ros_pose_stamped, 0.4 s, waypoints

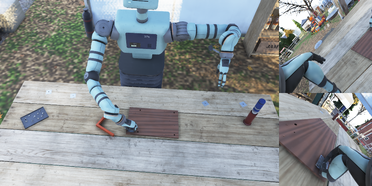R 559 -22 773, 0 0 -100, 6 100 0, 0, tips 15 32 90, 16 47 91, 5 37 59. L 377 436 1064, 0 0 -100, -100 0 0, 81, tips 13 10 103, 18 -89 104, 3 -89 105. Base. Camera 1201 86 1905, -63 -6 -77, -9 100 0
right_pose: {position: {x: 0.5595, y: -0.0216, z: 0.7732}, orientation: {x: 0.032, y: 0.999, z: 0.001, w: 0.000}}
right_gripper: {position: 0.0000}
right_thumb: {thumb_x: 0.0147, thumb_y: 0.0315, thumb_z: 0.0903}
right_index: {index_x: 0.0155, index_y: 0.0466, index_z: 0.0913}
right_middle: {middle_x: 0.0053, middle_y: 0.0367, middle_z: 0.0591}
left_pose: {position: {x: 0.3767, y: 0.4365, z: 1.0643}, orientation: {x: 0.707, y: -0.707, z: 0.000, w: 0.000}}
left_gripper: {position: 0.0806}
left_thumb: {thumb_x: 0.0127, thumb_y: 0.0103, thumb_z: 0.1033}
left_index: {index_x: 0.0178, index_y: -0.0890, index_z: 0.1043}
left_middle: {middle_x: 0.0034, middle_y: -0.0895, middle_z: 0.1053}
base: {forward: 0.0000, left: 0.0000, turn_left: 0.000}

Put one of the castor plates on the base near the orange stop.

right_pose: {position: {x: 0.5594, y: -0.0213, z: 0.7676}, orientation: {x: 0.037, y: 0.999, z: 0.001, w: 0.000}}
right_thumb: {thumb_x: 0.0145, thumb_y: 0.0320, thumb_z: 0.0895}
right_index: {index_x: 0.0155, index_y: 0.0451, index_z: 0.0905}
right_middle: {middle_x: 0.0052, middle_y: 0.0367, middle_z: 0.0595}
left_pose: {position: {x: 0.3766, y: 0.4363, z: 1.0644}, orientation: {x: 0.707, y: -0.707, z: 0.000, w: 0.000}}
